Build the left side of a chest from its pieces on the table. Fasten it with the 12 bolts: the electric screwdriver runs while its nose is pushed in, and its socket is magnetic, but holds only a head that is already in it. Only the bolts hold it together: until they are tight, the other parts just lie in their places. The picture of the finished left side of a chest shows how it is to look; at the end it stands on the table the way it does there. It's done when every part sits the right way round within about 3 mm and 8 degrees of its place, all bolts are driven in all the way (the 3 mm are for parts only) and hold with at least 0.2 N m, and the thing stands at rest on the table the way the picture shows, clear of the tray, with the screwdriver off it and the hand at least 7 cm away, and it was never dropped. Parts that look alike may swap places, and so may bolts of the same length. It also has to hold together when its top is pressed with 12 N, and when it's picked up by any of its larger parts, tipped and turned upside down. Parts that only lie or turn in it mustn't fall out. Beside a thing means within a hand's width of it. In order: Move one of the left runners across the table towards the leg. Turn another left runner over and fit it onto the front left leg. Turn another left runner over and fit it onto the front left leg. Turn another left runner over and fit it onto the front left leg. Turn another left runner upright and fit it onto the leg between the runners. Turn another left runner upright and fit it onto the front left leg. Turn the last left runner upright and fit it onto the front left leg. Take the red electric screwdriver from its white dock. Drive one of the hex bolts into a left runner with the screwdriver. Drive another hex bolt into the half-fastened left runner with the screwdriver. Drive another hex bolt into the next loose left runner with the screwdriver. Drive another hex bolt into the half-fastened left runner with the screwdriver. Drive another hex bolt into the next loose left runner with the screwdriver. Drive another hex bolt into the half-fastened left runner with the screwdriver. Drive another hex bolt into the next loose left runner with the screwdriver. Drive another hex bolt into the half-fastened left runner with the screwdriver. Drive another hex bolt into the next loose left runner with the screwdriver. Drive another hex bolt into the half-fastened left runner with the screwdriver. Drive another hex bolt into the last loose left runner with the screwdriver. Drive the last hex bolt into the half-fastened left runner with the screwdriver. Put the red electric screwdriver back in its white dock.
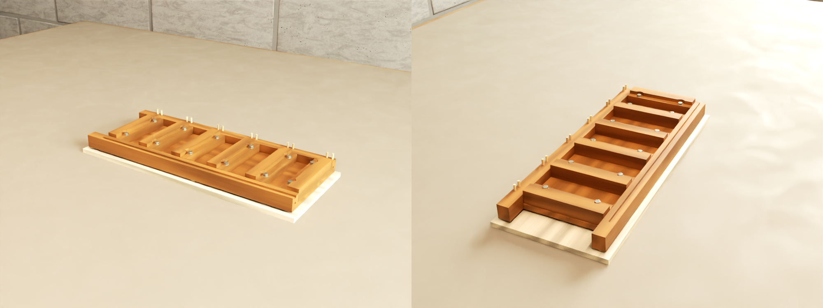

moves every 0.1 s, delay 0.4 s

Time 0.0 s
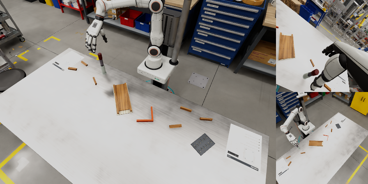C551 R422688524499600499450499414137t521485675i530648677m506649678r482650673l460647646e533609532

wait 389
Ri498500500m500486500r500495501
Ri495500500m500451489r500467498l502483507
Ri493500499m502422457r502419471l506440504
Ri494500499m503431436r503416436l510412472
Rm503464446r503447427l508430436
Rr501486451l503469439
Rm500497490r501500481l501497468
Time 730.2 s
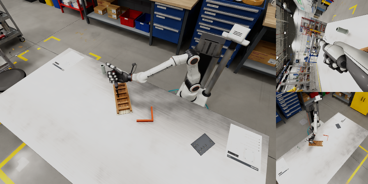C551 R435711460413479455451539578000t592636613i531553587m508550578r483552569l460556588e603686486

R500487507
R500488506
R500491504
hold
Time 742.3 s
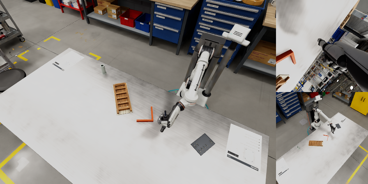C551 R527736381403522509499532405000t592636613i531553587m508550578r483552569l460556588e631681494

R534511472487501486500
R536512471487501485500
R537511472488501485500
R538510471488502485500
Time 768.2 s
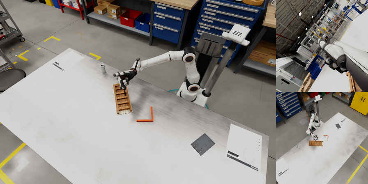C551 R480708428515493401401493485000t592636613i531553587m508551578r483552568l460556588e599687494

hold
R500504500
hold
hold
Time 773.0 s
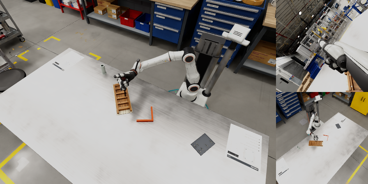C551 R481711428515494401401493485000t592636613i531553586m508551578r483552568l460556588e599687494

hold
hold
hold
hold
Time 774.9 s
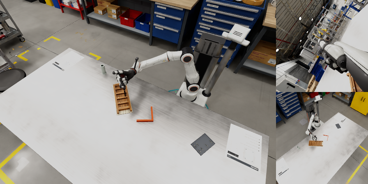C551 R478707436514479403401496487000t592636613i531553586m508551578r483552568l460556588e596689495

R492503518491502496500
R496501510496501497500
R498499505
R500497503500500500500
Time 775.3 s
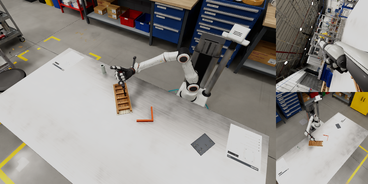C551 R471705450508457410401504490000t592636613i531553586m508551578r483552568l460556588e590691498

R501494504
R500490504
R499488505
R499488505
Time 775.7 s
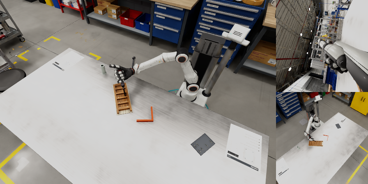C551 R468705455504448414401507491000t592636613i531553586m508551578r483552568l460556588e588692499

R500489504
R501493502
R501497500500501500500
hold
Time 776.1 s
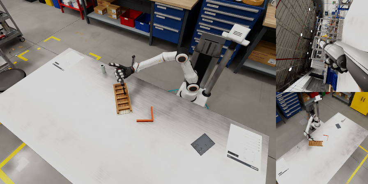C551 R468702457504448415401508491000t592636613i531553586m508551578r483552568l460556588e589692499

R501498499500500500500
hold
hold
hold
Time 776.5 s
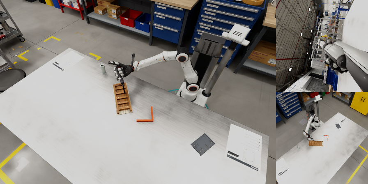C551 R467700459503448415401508492000t592636613i531553586m508551578r483552568l460556588e589692500

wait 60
R502498499
R505492496501500501500
R509485492502499501500
R516486484504498502500
R523492477506498503500
R531495471507497503500
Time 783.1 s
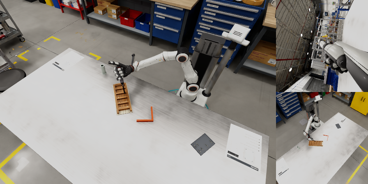C551 R467700459503448415401508491000t592636613i531553586m508551578r483552568l460556588e589692499

R536495468508496504500
R538496466509496505500
R538497465509496505500
R538498465509496505500
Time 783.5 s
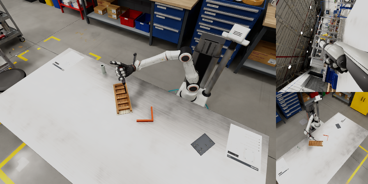C551 R474696452506452412401505490000t592636613i531553586m508551578r483552568l460556588e596689497

R539499464509495505500
R538500465509495504500
R537501465510496505500
R537501465510496505500
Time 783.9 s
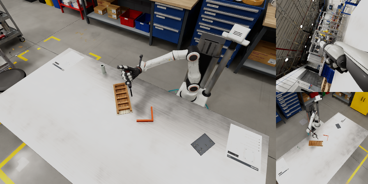C551 R490695437513463408401501485000t592636613i531553586m508551578r483552568l460556588e608684494

R538502465509496505500
R539503465509496505500
R540504465509496505500
R540504466509496504500
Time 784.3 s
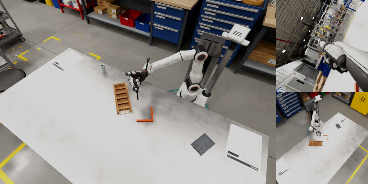C551 R507696420520475405402498480000t592636613i531553586m508551578r483552568l460556588e621682492

R541504466510496504500
R540504468510496505500
R540505468510496505500
R539506468510496505500
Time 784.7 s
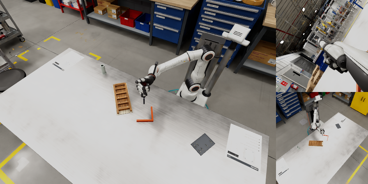C551 R524699404527488404404494474000t592636613i531553586m508551578r483552568l460556588e633681493

R538506468509496505500
R538507468509496505500
R539507468510497505500
R540508469510497505500
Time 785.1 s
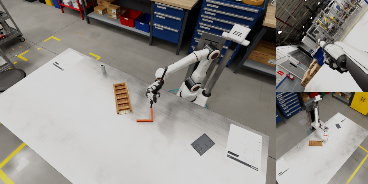C551 R542703389533502406406492467000t592636613i531553586m508551578r483552568l460556588e642682498

R540508471509496505500
R538509472509496505500
R539509471510496505500
R539510470510497505500
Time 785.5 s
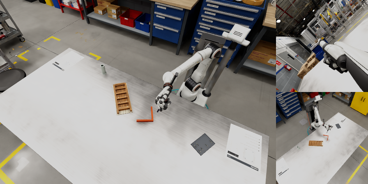C551 R559707375538516409408491461000t592636613i531553586m508551578r483552568l460556588e646683504

R539510470509497505500
R539512471509496506500
R539512472510496506500
R537512474509497505500
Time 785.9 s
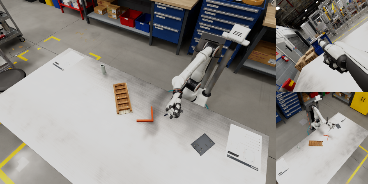C551 R579713360542531415412491453000t592636613i531553586m508551578r483552568l460556588e644684509

R534511476508497505500
R531512478508497504500
R529511479507497504500
R528511481506497504500
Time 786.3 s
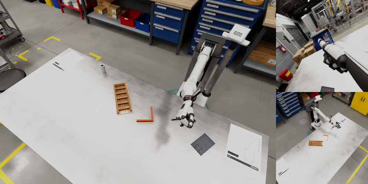C551 R594719349544544421415491448000t592636613i531553586m508551578r483552568l460556588e639683509

R528509482506497503500
R529509481507497503500
R531511481507497504500
R534514480508497505500
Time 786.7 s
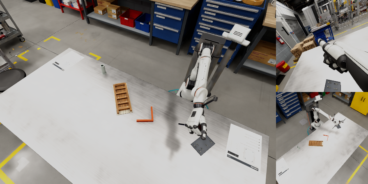C551 R611726337545555430418493443000t592636613i531553586m508551578r483552568l460556588e633682502

R538515478509496505500
R540516477509496505500
R540516478509496505500
R540517478510495506500
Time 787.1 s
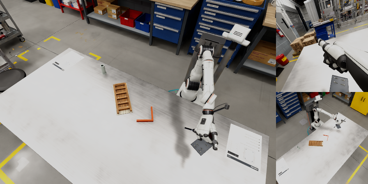C551 R623731330545563436421495439000t592636613i531553586m508551578r483552568l460556588e631681495

R539520477510495506500
R540522477509496505500
R540522479509496505500
R536520482508496505500
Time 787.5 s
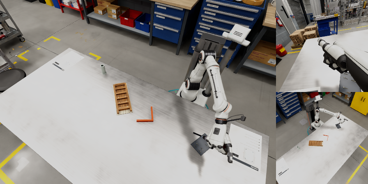C551 R640739320544573448425498434000t592636613i531553586m507551578r483552568l460556588e631682480

R528518487506496504500
R521518491505497503500
R515519494504498502500
R512520496503499501500
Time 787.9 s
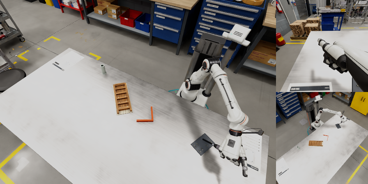C551 R658750310541583463429503429000t592636613i531553586m507551578r483552568l460556588e635687462

R506517498
R503512500500500501500
R501507501
R500505501
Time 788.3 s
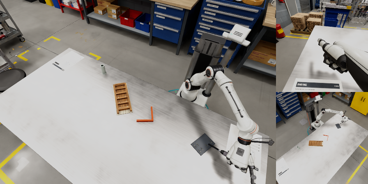C551 R668760305539588472432506427000t592636613i531553586m507551578r483552568l460556588e639692451

R499502501501500501500
hold
hold
hold
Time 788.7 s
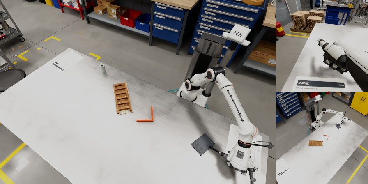C551 R670767304538588472433506426000t592636613i531553586m507551578r483552568l460556588e640694449

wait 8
R500497502501499502500
hold
R500498501500500501500
hold
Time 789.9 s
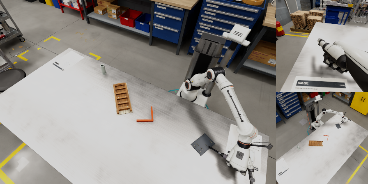C551 R670768304538588473433507426000t592636613i531553586m507551578r483552568l460556588e640694449

hold
hold
hold
hold
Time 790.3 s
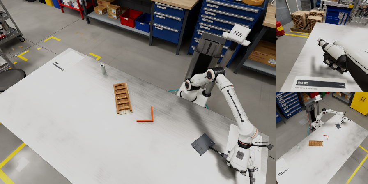C551 R670768304538589473433506426000t592636613i531553586m507551578r483552568l460556588e640694449

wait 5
R498499502
R497501502
R497501503
R497499504
R497498504
R497499504
R498499504
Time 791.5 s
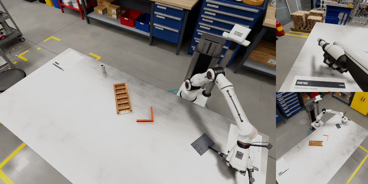C551 R670769304538588473433506426000t592636613i531553586m507551578r483552568l460556588e640694449

R498498503
R498498503
hold
R499498503
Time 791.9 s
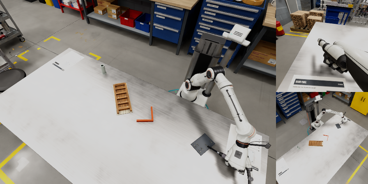C551 R669769306538588473433506426000t592636613i531553586m507551578r483552568l460556588e640693450

R498499503
hold
R498499502
R498499503
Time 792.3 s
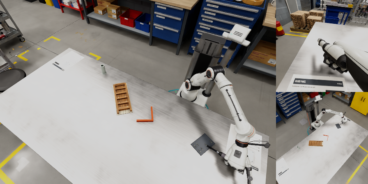C551 R668769306538588473433506426000t592636613i531553586m507551578r483552568l460556588e640693451

R497498505
R496498506
R495498506
R494497506
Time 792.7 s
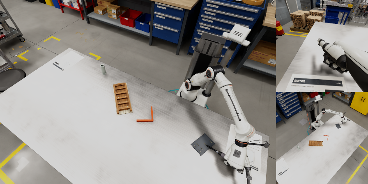C551 R668769307538589473433506426000t592636613i531553587m508551578r483552568l460556588e639692451

R494497507
R494497508
R494498508
R494498507
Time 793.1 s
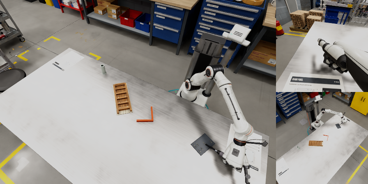C551 R666770309537589473433506426000t592636613i531553587m508551578r483552568l460556588e639691453

R494499508
R494498507
R495498506
R495498506
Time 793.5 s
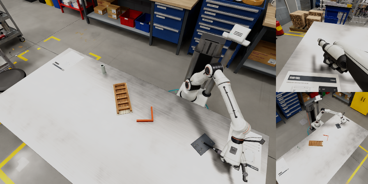C551 R664769312538588473433506426000t592636613i531553586m507551578r483552568l460556588e638690456

R496498505
R497498504
R498498503
R498498503
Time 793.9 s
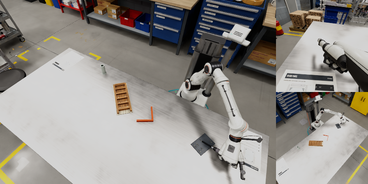C551 R661769314538589473433506426000t592636613i531553586m508551578r483552568l460556588e637689458

R498498503
hold
hold
hold
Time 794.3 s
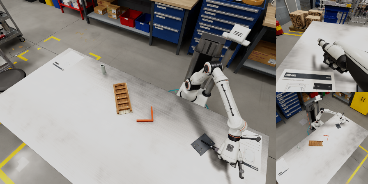C551 R660769315538589473433506426000t592636613i531553586m507551578r483552568l460556588e636688459

R499497502
R499496502
R499495502
R499496502
hold
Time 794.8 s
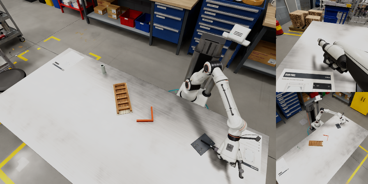C551 R660769316538589473433506426000t592636613i531553586m508551578r483552568l460556588e636688460

R500498501
R501497500
R502497498
R502497497
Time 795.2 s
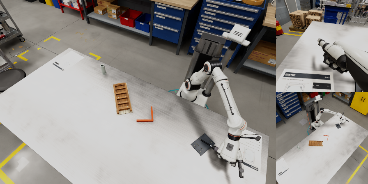C551 R660768316538589473433506426000t592636613i531553586m508551578r483552568l460556588e636688460

R502498498
R502497499
R501497500
hold
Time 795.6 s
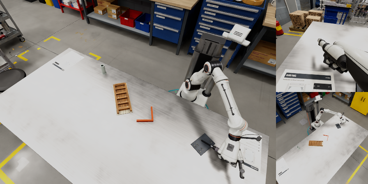C551 R661768315538589473433506426000t592636613i531553586m507551578r483552568l460556588e636688460

R500498501
hold
hold
hold
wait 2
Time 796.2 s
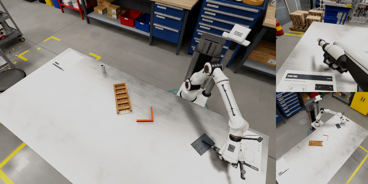C551 R662768314538588473433506426000t592636613i531553586m507551578r483552568l460556588e637688459

hold
hold
hold
hold
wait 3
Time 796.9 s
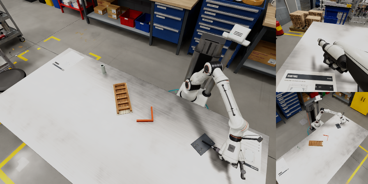C551 R662768314538588473433506426000t592636613i531553586m507551578r483552568l460556588e637688459

hold
hold
hold
hold
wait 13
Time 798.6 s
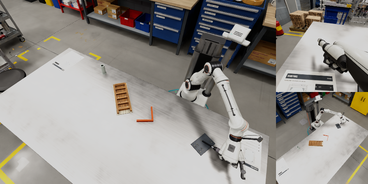C551 R662768314538588473433506426000t592636613i531553586m507551578r483552568l460556588e637688459

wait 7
R499497501
R498490502
R496482504
R491474506499501500500
R485473509498502500500
R477475513497502499500
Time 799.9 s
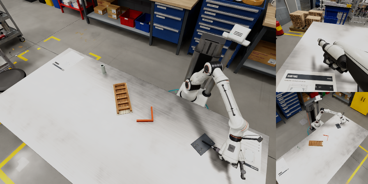C551 R661768314538588473433506426000t592636613i531553586m507551578r483552568l460556588e637688459

R471478516496502498500
R464478519495503498500
R459478521494504498500
R457479524493505498500
